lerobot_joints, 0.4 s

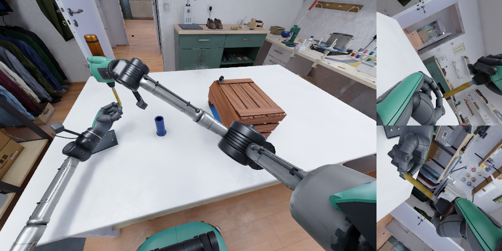R joints 67 3 -52 84 15 -42 -63, 683 136 1034, 99 0 -12, -2 99 -15, 0, tips 35 64 102, 20 38 67, 6 36 67, -9 33 63, -22 32 60. L joints 22 24 -13 87 132 -26 -3, 621 132 902, 26 -93 25, -96 -26 4, 0, tips 18 -40 106, 19 -52 108, 6 -45 63, -10 -43 56, -22 -42 51. Torso joints 197. Base. Head -14 37. Camera 163 -20 1243, 65 -19 -74, -23 -97 4
{"right_j1.pos": 67.1, "right_j2.pos": 3.5, "right_j3.pos": -51.9, "right_j4.pos": 84.0, "right_j5.pos": 15.4, "right_j6.pos": -41.6, "right_j7.pos": -62.6, "right_grip.pos": 0, "right_thumb_x.pos": 34.6, "right_thumb_y.pos": 64.0, "right_thumb_z.pos": 102.4, "right_index_x.pos": 20.1, "right_index_y.pos": 38.0, "right_index_z.pos": 67.2, "right_middle_x.pos": 5.6, "right_middle_y.pos": 36.5, "right_middle_z.pos": 67.3, "right_ring_x.pos": -9.2, "right_ring_y.pos": 32.8, "right_ring_z.pos": 62.8, "right_little_x.pos": -21.9, "right_little_y.pos": 31.5, "right_little_z.pos": 59.9, "left_j1.pos": 21.8, "left_j2.pos": 23.8, "left_j3.pos": -13.4, "left_j4.pos": 87.1, "left_j5.pos": 132.1, "left_j6.pos": -26.4, "left_j7.pos": -3.1, "left_grip.pos": 0, "left_thumb_x.pos": 17.7, "left_thumb_y.pos": -39.7, "left_thumb_z.pos": 106.3, "left_index_x.pos": 19.3, "left_index_y.pos": -51.7, "left_index_z.pos": 108.0, "left_middle_x.pos": 6.2, "left_middle_y.pos": -45.4, "left_middle_z.pos": 62.9, "left_ring_x.pos": -9.8, "left_ring_y.pos": -42.6, "left_ring_z.pos": 56.3, "left_little_x.pos": -21.8, "left_little_y.pos": -41.8, "left_little_z.pos": 51.3, "t1.pos": 197.4, "forward.pos": 0.0, "left.pos": 0.0, "turn_left.pos": 0.0, "pan.pos": -13.7, "tilt.pos": 37.4}

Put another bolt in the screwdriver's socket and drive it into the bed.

{"right_j1.pos": 67.2, "right_j2.pos": 3.5, "right_j3.pos": -51.8, "right_j4.pos": 84.1, "right_j5.pos": 15.8, "right_j6.pos": -41.6, "right_j7.pos": -62.6, "right_grip.pos": 0, "right_thumb_x.pos": 34.1, "right_thumb_y.pos": 64.9, "right_thumb_z.pos": 102.2, "right_index_x.pos": 21.0, "right_index_y.pos": 45.9, "right_index_z.pos": 57.1, "right_middle_x.pos": 5.3, "right_middle_y.pos": 46.2, "right_middle_z.pos": 59.6, "right_ring_x.pos": -10.7, "right_ring_y.pos": 43.7, "right_ring_z.pos": 53.7, "right_little_x.pos": -21.2, "right_little_y.pos": 39.5, "right_little_z.pos": 47.8, "left_j1.pos": 21.8, "left_j2.pos": 24.0, "left_j3.pos": -13.4, "left_j4.pos": 87.4, "left_j5.pos": 132.1, "left_j6.pos": -26.2, "left_j7.pos": -2.7, "left_grip.pos": 0, "left_thumb_x.pos": 18.6, "left_thumb_y.pos": -45.7, "left_thumb_z.pos": 102.3, "left_index_x.pos": 20.1, "left_index_y.pos": -47.2, "left_index_z.pos": 105.5, "left_middle_x.pos": 6.2, "left_middle_y.pos": -45.4, "left_middle_z.pos": 62.8, "left_ring_x.pos": -10.0, "left_ring_y.pos": -43.0, "left_ring_z.pos": 57.0, "left_little_x.pos": -21.2, "left_little_y.pos": -41.3, "left_little_z.pos": 51.6, "t1.pos": 197.5, "forward.pos": 0.0, "left.pos": 0.1, "turn_left.pos": 0.0, "pan.pos": -13.7, "tilt.pos": 37.3}
